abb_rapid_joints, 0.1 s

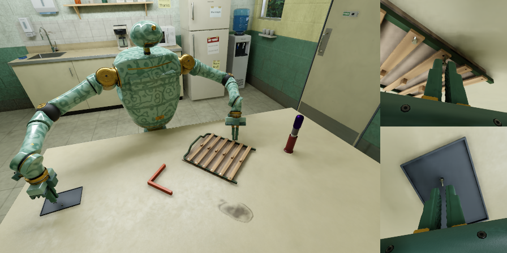R joints 45 73 -40 71 -132 98 71, 445 -601 38, -1 0 -100, -95 32 1, 9. L joints 47 62 -50 105 84 -66 19, 539 305 44, 41 -28 -87, 56 83 0, 6. Torso joints 258. Base. Camera 1150 -319 692, -73 40 -55, 50 87 -3
T_ROB_R: MoveAbsJ [45.0,72.6,-39.6,70.6,-131.9,97.7,70.8], vmax, fine, tool0;
T_ROB_R: g_MoveTo 8.6;
T_ROB_L: MoveAbsJ [47.2,62.1,-49.5,105.1,83.7,-66.3,19.2], vmax, fine, tool0;
T_ROB_L: g_MoveTo 6.2;
Set_torso [258.3];
Set_base [0.0,0.0,0.0];

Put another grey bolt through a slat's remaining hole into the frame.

T_ROB_R: g_MoveTo 9.3;
T_ROB_L: MoveAbsJ [47.1,62.3,-49.6,105.3,83.6,-66.4,19.3], vmax, fine, tool0;
T_ROB_L: g_MoveTo 5.2;
